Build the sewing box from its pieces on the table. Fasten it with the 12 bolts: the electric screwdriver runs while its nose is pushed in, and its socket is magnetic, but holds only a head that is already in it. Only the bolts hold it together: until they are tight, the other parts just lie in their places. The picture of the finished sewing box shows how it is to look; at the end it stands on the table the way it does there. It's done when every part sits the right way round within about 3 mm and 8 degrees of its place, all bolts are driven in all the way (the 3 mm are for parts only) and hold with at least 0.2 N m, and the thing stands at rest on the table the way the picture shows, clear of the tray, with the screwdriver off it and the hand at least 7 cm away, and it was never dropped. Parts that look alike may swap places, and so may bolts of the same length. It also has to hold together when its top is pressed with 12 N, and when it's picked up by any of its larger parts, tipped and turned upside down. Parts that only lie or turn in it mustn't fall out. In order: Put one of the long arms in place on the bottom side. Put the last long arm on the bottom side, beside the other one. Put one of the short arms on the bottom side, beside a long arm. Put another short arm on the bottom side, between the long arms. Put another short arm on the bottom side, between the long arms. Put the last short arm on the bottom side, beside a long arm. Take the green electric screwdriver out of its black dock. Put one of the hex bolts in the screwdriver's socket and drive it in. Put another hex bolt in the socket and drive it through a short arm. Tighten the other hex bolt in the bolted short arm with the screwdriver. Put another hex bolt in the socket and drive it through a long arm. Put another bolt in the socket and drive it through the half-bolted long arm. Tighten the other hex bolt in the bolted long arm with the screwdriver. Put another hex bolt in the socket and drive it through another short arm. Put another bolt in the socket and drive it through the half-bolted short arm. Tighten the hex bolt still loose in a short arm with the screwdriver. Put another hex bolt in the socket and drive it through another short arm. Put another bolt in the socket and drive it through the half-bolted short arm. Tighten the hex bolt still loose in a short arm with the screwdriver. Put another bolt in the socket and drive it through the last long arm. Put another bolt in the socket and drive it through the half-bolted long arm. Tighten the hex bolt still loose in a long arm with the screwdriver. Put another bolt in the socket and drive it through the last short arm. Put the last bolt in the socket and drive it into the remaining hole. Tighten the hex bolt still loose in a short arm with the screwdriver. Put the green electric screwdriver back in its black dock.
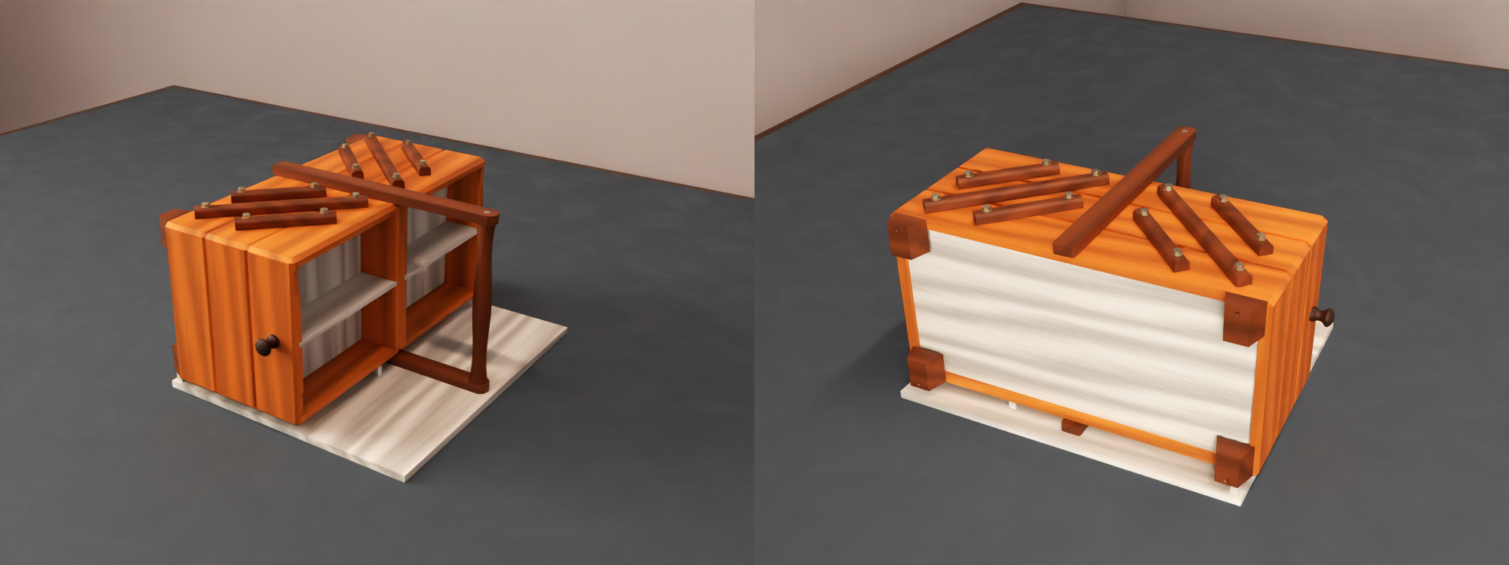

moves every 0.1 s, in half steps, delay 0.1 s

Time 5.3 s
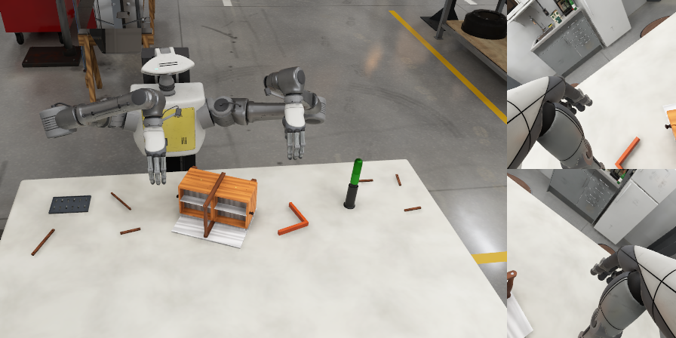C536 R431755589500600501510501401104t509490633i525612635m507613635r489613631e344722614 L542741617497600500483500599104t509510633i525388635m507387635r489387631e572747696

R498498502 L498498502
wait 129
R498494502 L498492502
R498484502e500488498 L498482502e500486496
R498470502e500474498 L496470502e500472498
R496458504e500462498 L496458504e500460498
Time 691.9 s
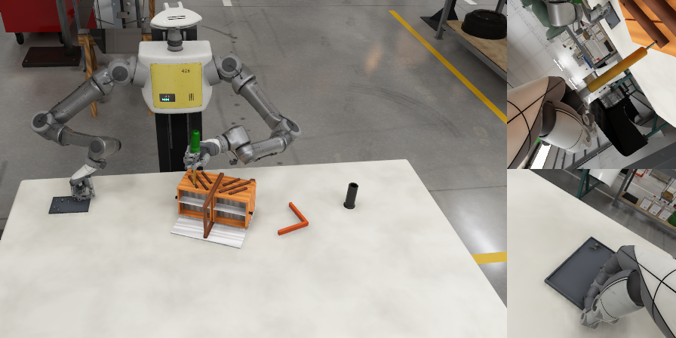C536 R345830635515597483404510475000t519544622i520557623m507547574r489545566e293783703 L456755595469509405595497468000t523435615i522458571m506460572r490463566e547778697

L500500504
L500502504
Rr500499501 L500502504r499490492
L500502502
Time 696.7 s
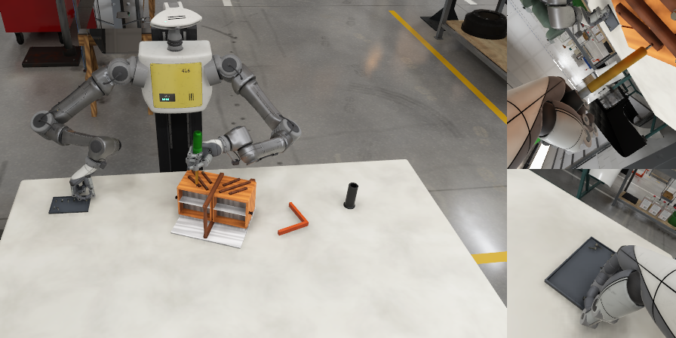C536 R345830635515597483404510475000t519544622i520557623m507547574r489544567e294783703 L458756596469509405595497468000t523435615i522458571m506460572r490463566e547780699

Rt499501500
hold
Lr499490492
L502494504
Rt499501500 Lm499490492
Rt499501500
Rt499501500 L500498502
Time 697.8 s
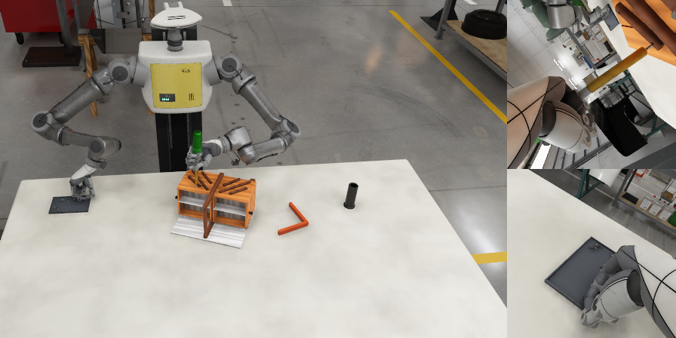C536 R345830635515597483404510475000t519544622i520557623m507547574r489544567e293783703 L458756596469509405595497468000t523435615i522458571m506460572r490463566e547780699

L506498502
L504498506m500491491
L499498508
L496498506r499490492
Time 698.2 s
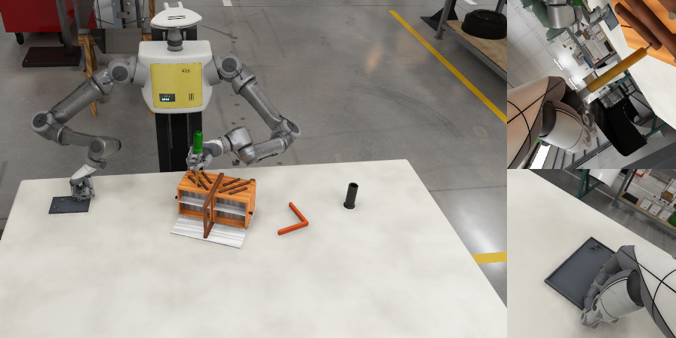C536 R345830635515597483404510475000t519544622i520557623m507547574r489544567e293783703 L458756596469509405595497469000t523435615i522458571m506460572r489463565e548780699

L496498502
L498498498m501490492
L502498498
L504498500i501493489
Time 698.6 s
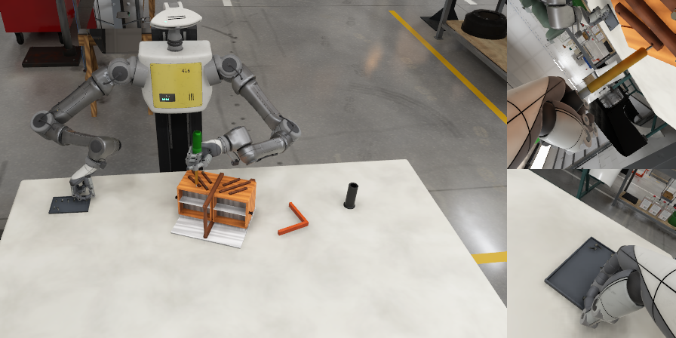C536 R345830635515597483404510475000t519544622i520557623m507547574r489544567e293783703 L458756596469509405595497468000t523435615i522458571m506460572r489463565e547780699

L504498502500498500500
L502498504r499490492
hold
Rt499501499 L500498504
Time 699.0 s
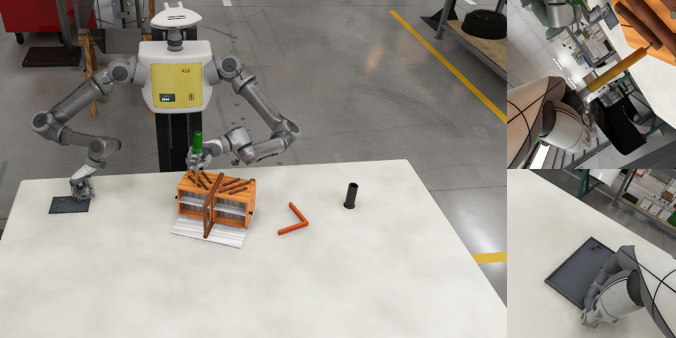C536 R345830635515597483404510475000t519544622i520557623m507547574r489544567e293783703 L458756596470509405595497469000t523435615i522458571m506460572r490463565e548780699

Rt499501499 Lm500490492
Rt499501500
Rt499501500
Rt499501500 Lr500490493
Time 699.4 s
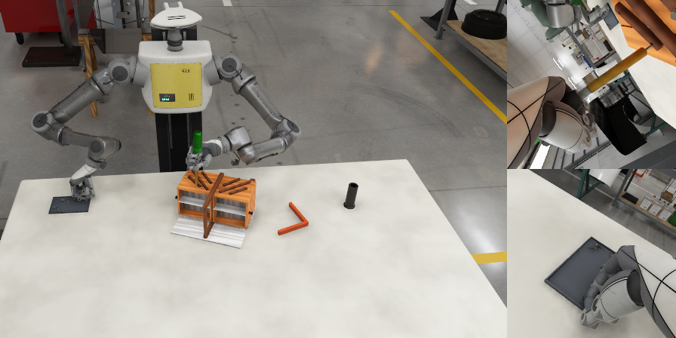C536 R345830635515597483404510475000t519544622i520557623m507547574r489544567e293783703 L458756596469509405595497469000t523435615i522458571m506460572r490463565e548780699

Rt499501500
Rt499501500
Rt499501500
Rt499501500 Lm499490492
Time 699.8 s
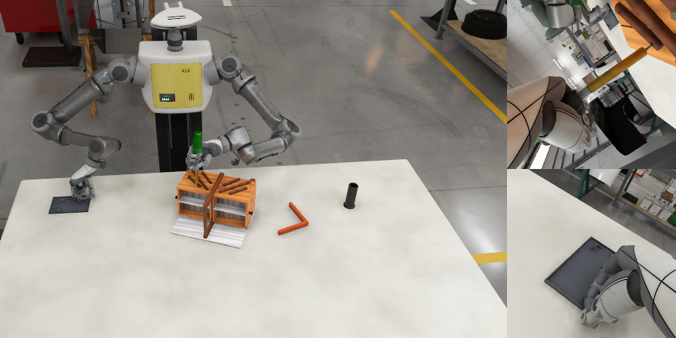C536 R345830635515597483404510475000t519544622i520557623m507547574r489544567e293783703 L458756596469509405595497469000t523435615i522458571m506460572r490463566e548780699

Rt499501500 L502494502
Rt499501500 L502490504r499490492
Rt499501500 L502484504
Rt499501500 L500480502
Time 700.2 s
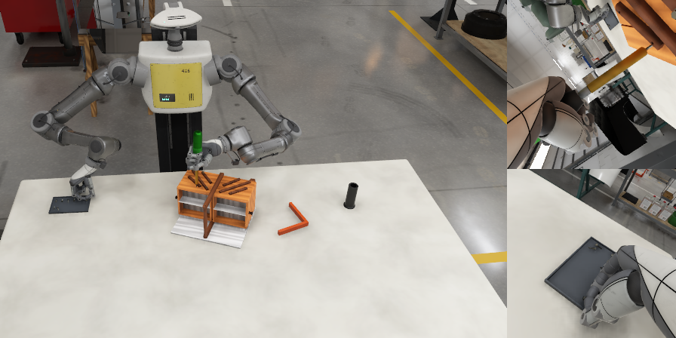C536 R345830635515597483404510475000t519544622i520557623m507547574r489544567e293783703 L458755596469509405595497469000t523435615i522458571m505460572r490463566e548779699

Rt499501500 L498484506502500496500
Rt499501500 L495490512505500492500
Rt499501500 L493494514505502492500
Rt499501500 L493498512507502492500m500491491
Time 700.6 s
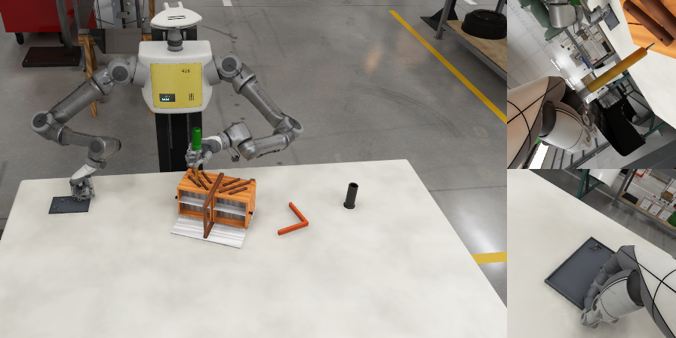C536 R345830635515597483404510475000t519544622i520557623m507547574r489544567e293783703 L457753598470511405595494469000t523435615i522458571m505460572r490463566e550773697

Rt499501499 L495500508r498490492
Rt499501500
Rt499501500 L500496504
Rt499501500
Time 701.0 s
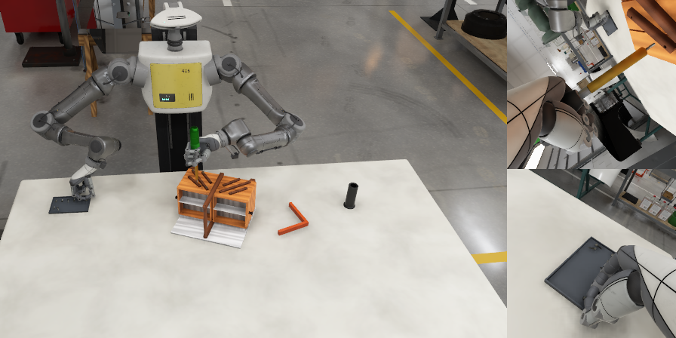C536 R345830635515597483404510475000t519544622i520557623m507547574r489544567e293783703 L456754598469513406595492468000t523435615i522458571m506460572r489463565e551771697

Rt499501500 Lm501490492
Rt499501500
Rt499501500
Rt499501500
Rt499501500 Lr499490492
Rt499501500
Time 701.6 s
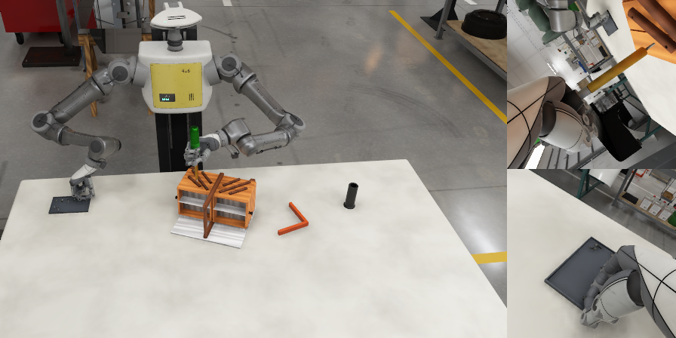C536 R345830635515597483404510475000t519544622i520557623m507547574r489544567e293783703 L456753598469513406594492468000t523435615i522458571m506460572r489463565e551771697

Rt499501500 Lm500490492
Rt499501500
Rt499501500 Lr500490493
Rt499501500
Rt499501500 L502498500
Rt499501500 L506498496
Rt499501500 L508500495
Rt499501500 L508502495m499490492r499490492
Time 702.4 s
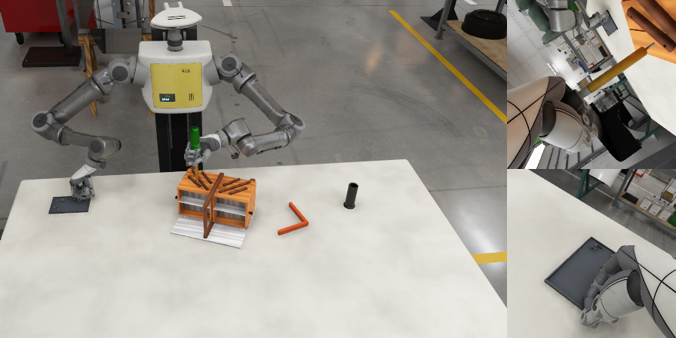C536 R345830635515597483404510475000t519544622i520557623m507547574r489544567e293783703 L457754597469513406594492468000t523435615i522458571m506460572r490463566e551772697

Rt499501500 L506504496
Rt499501500 L504502498
Rt499501500 L502502500
Rt499501500 L502502502
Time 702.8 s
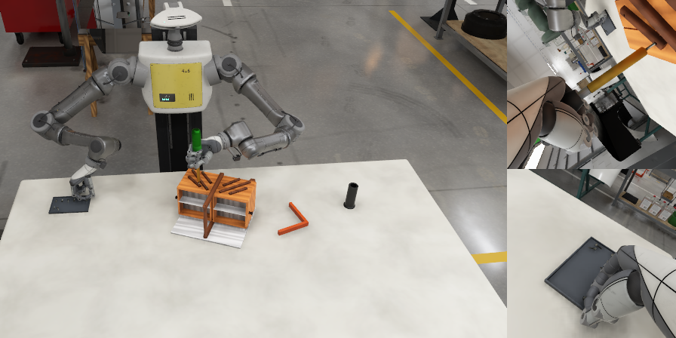C536 R345830635515597483404510475000t519544622i520557623m507547574r489544567e293783703 L458755596469513406594492468000t523435615i522458571m505460572r490463566e550773697

Rt499501500 L502500504
Rt499501500 L500498504
Rt499501500 L496498504r498490492
Rt499501500 L498496502
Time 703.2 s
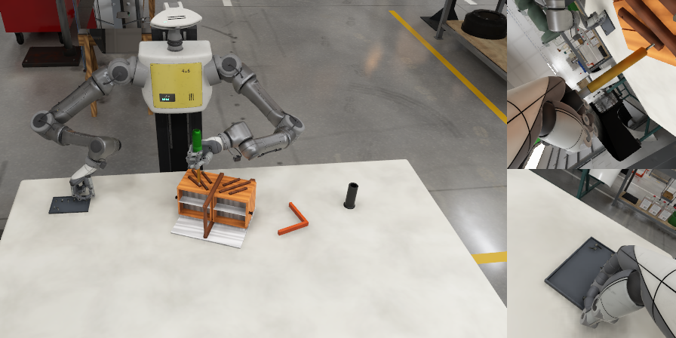C536 R345830635515597483404510475000t519545622i519557623m507547574r489544567e293783703 L458755597469513406595492468000t523435615i522458571m505460572r490463566e550773697

Rt499501500 L502496498m500491492
Rt499501500 L500496498
Rt499501500 L496496502
Rt499501500 L498498500r499490492
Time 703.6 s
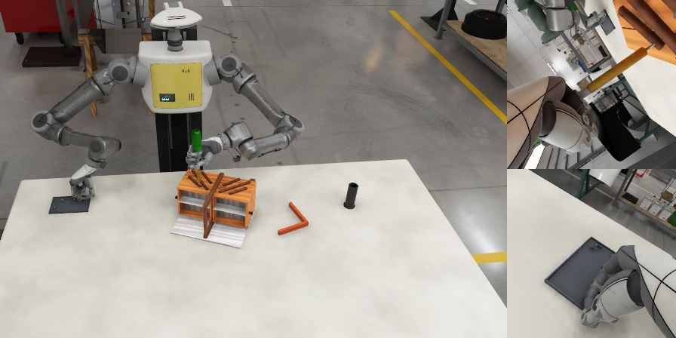C536 R345830635515597483404510475000t519545622i519557623m507547574r489544567e293783703 L458755596469513406594492468000t523435615i522458571m506460572r489463566e550773697

Rt499501500 L502498500m501490491
Rt499501499 L500498502
Rt499501499 L498498504
Rt499501500 L500498506
